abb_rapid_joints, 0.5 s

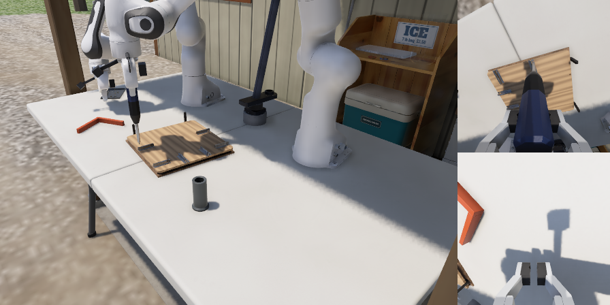R joints -44 17 15 147 43 27 -53, 437 -536 55, 14 35 -93, -25 -89 -38, 8. L joints 24 17 19 112 -6 52 24, 513 -45 238, 0 -1 -100, -37 -93 1, 33. Camera 945 966 587, -56 -67 -48, -77 64 0
T_ROB_R: MoveAbsJ [-43.9,16.8,15.0,146.8,42.5,26.6,-53.4], vmax, fine, tool0;
T_ROB_R: g_MoveTo 7.7;
T_ROB_L: MoveAbsJ [23.8,16.7,19.0,111.9,-6.1,52.3,24.2], vmax, fine, tool0;
T_ROB_L: g_MoveTo 33.4;

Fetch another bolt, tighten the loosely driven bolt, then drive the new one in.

T_ROB_R: MoveAbsJ [-38.2,17.4,2.1,146.1,29.3,22.1,-29.1], vmax, fine, tool0;
T_ROB_R: g_MoveTo 17.7;
T_ROB_L: MoveAbsJ [23.8,16.6,19.0,111.9,-6.1,52.5,24.1], vmax, fine, tool0;
T_ROB_L: g_MoveTo 0.0;
